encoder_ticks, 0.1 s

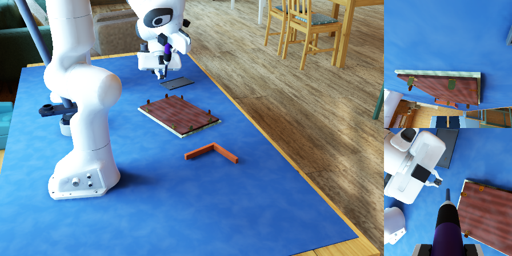R joints 39 -1 9 134 41 29 -17, 419 73 277, 0 49 -87, 54 -73 -41, 31. L joints 22 8 -12 153 74 45 42, 413 220 90, -8 -66 -75, 98 8 -17, 2. Camera 60 -1442 758, 25 84 -49, 96 -29 -2
2495,2041,2155,3576,2515,2383,1853,31,2297,2141,1915,3793,2893,2558,2524,2

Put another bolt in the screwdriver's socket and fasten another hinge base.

2500,2056,2161,3562,2526,2372,1853,0,2279,2147,1904,3785,2896,2614,2575,0
